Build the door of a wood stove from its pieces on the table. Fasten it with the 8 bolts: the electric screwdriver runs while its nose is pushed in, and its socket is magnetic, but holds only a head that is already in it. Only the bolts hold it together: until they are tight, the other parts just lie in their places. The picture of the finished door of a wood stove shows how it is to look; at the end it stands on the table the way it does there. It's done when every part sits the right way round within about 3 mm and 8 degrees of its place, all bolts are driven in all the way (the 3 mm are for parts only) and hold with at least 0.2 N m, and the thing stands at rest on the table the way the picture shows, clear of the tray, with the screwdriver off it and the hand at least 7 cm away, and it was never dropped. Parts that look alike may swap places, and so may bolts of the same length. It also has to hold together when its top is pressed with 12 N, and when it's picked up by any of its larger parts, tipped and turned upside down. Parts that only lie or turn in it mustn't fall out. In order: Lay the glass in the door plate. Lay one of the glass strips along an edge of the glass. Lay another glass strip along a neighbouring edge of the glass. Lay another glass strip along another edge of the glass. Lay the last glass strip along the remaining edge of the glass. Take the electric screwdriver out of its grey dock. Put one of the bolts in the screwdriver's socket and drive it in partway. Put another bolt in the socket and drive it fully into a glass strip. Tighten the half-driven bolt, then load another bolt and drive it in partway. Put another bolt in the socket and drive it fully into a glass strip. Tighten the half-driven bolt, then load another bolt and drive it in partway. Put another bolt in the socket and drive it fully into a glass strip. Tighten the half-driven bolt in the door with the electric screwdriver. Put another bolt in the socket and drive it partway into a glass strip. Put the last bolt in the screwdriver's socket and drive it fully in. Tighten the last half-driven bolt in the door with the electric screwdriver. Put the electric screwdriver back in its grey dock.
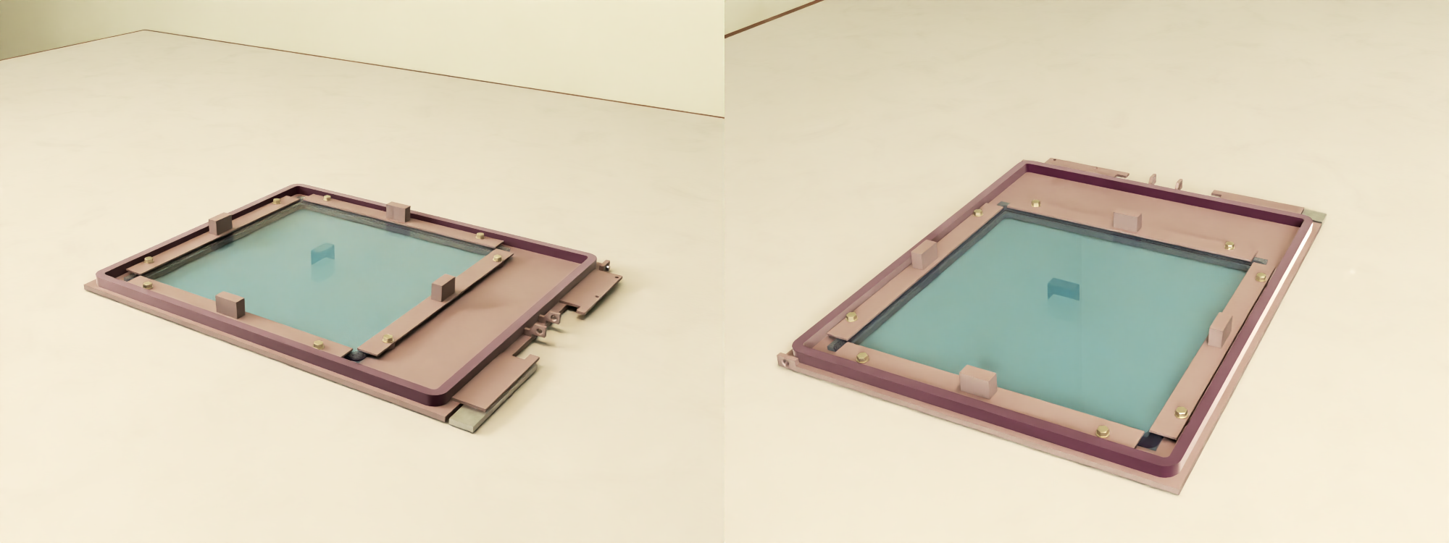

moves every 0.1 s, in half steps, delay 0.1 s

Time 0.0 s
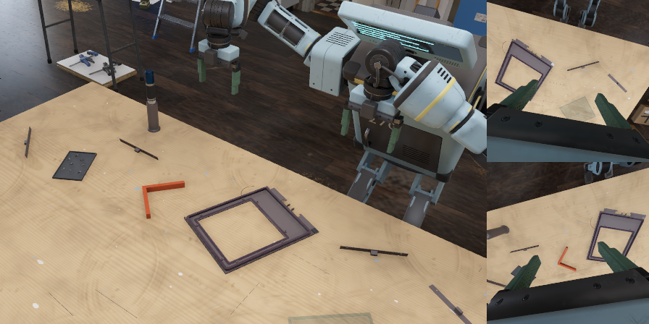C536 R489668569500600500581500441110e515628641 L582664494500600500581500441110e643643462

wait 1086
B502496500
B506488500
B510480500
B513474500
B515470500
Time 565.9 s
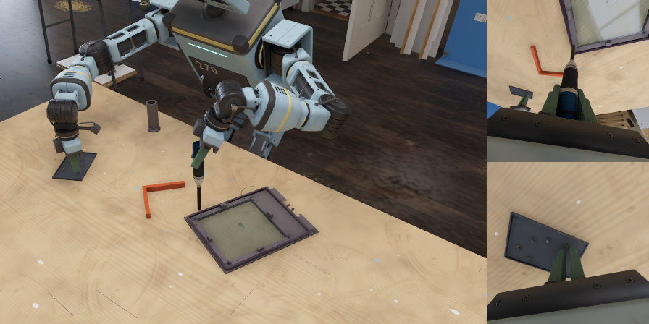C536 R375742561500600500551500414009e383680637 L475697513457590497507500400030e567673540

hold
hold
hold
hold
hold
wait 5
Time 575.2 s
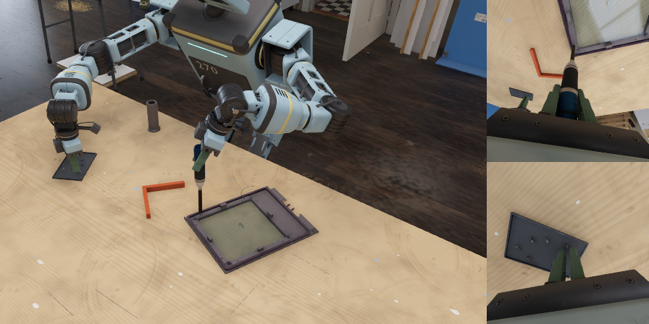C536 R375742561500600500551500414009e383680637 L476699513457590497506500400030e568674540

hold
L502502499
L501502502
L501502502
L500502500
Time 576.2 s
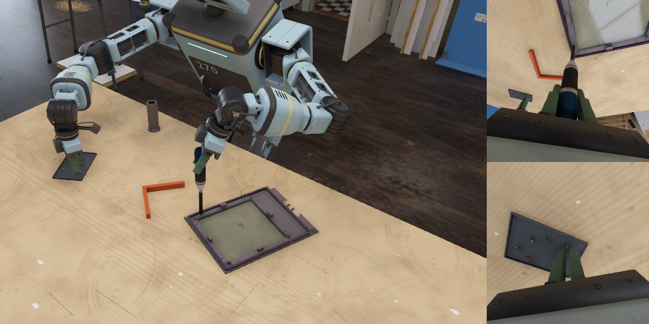C536 R375742561500600500551500414009e383680637 L476702514457590497506500400030e569675541

hold
hold
hold
hold
hold
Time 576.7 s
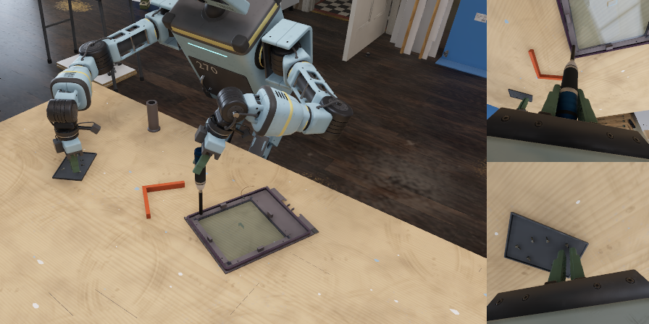C536 R375742561500600500551500414009e383680637 L476702514457590497506500400030e569675541

hold
hold
hold
hold
hold
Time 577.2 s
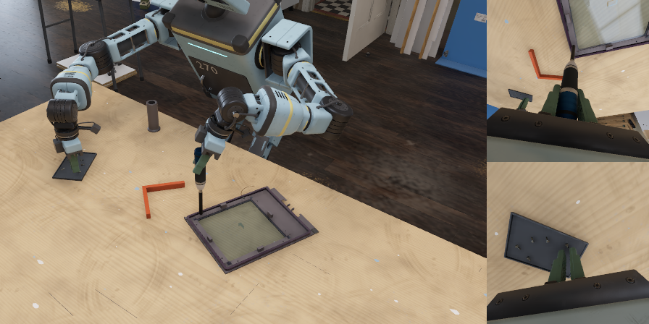C536 R375742561500600500551500414009e383680637 L476702514457590497506500400030e569675541

hold
hold
hold
hold
hold
hold
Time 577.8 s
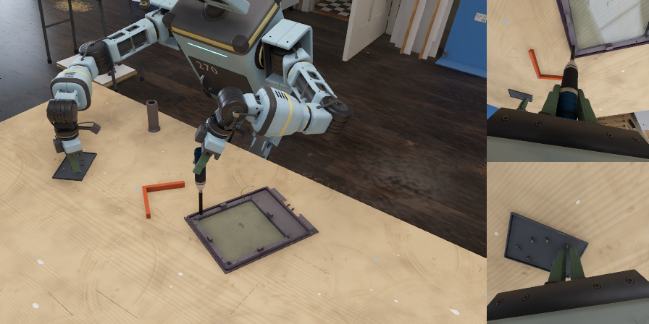C536 R375742561500600500551500414009e383680637 L476702514457590497506500400030e569675541

hold
hold
hold
hold
hold
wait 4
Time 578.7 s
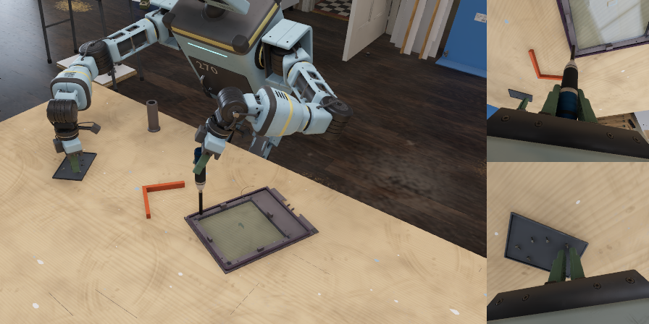C536 R375742561500600500551500414009e383680637 L476702514457590497506500400030e569675541

hold
hold
hold
hold
hold
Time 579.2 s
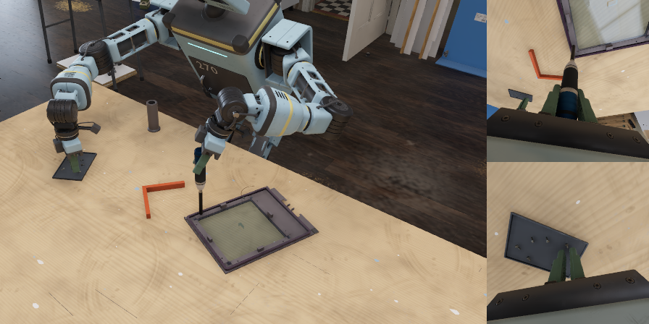C536 R375742561500600500551500414009e383680637 L476702514457590497506500400030e569675541

hold
hold
hold
hold
hold
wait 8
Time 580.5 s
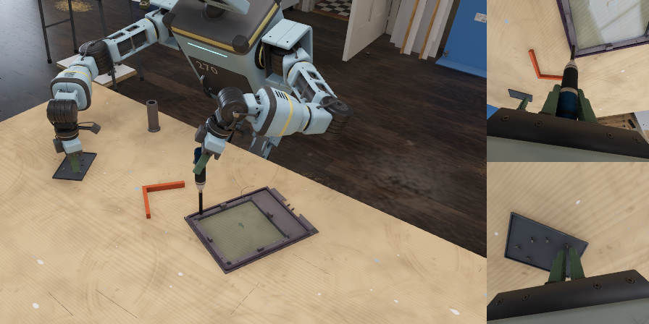C536 R375742561500600500551500414009e383680637 L476702514457590497506500400030e569675541

hold
hold
hold
hold
hold
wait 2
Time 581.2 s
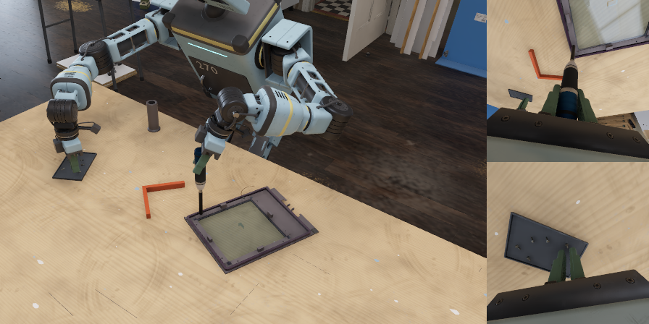C536 R375742561500600500551500414009e383680637 L476702514457590497506500400030e569675541

hold
hold
hold
hold
hold
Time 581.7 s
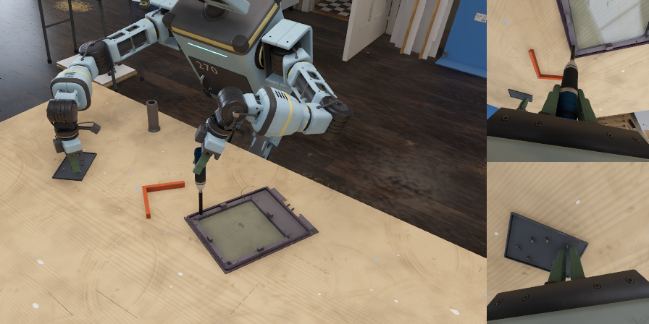C536 R375742561500600500551500414009e383680637 L476702514457590497506500400030e569675541

hold
hold
hold
hold
hold
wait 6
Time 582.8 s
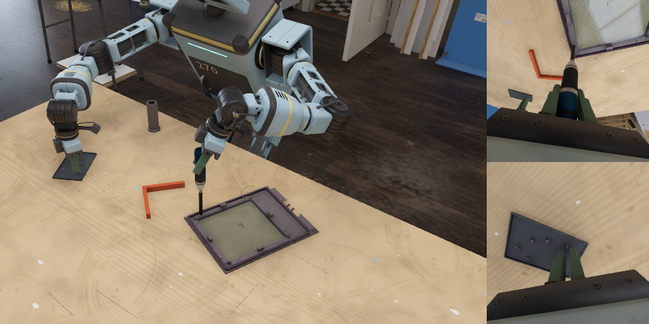C536 R375742561500600500551500414009e383680637 L476702514457590497506500400030e569675541

hold
hold
hold
hold
hold
hold
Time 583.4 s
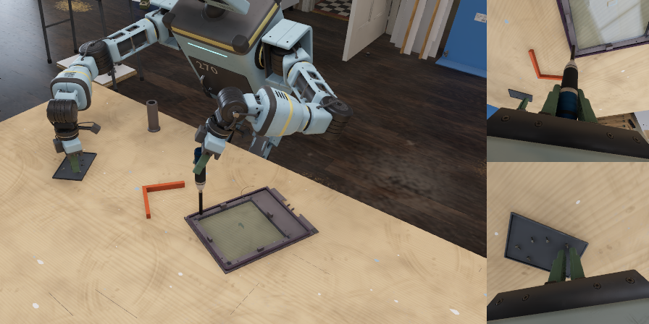C536 R375742561500600500551500414009e383680637 L476702514457590497506500400030e569675541

hold
hold
hold
hold
hold
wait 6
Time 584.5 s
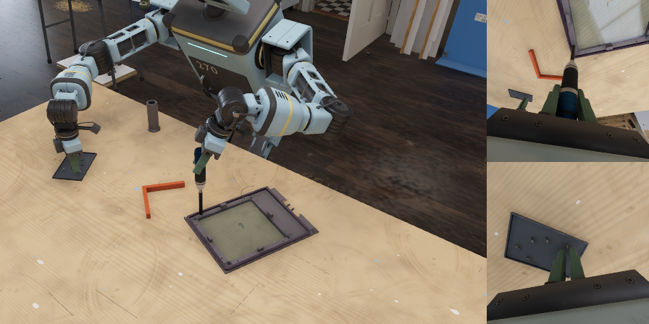C536 R375742561500600500551500414009e383680637 L476702514457590497506500400030e569675541

hold
hold
hold
hold
hold
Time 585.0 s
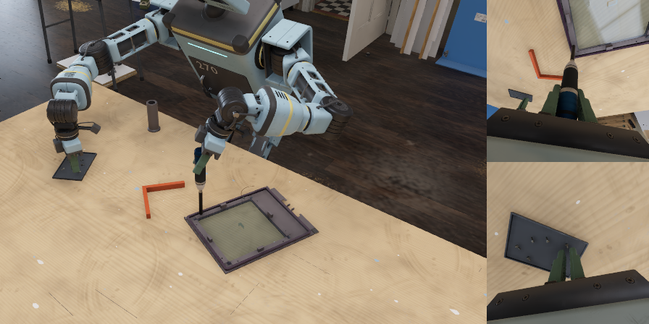C536 R375742561500600500551500414009e383680637 L476702514457590497506500400030e569675541

hold
hold
hold
hold
hold
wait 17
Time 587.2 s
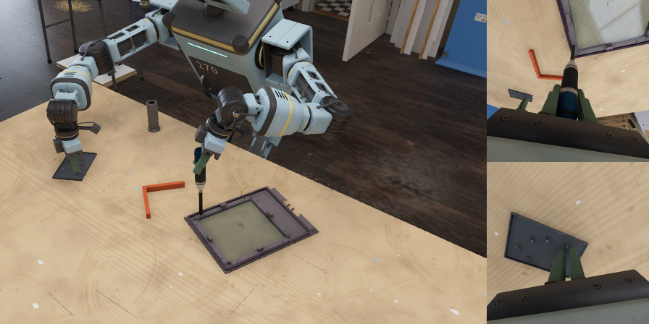C536 R375742561500600500551500414009e383680637 L476702514457590497506500400030e569675541

hold
hold
hold
hold
hold
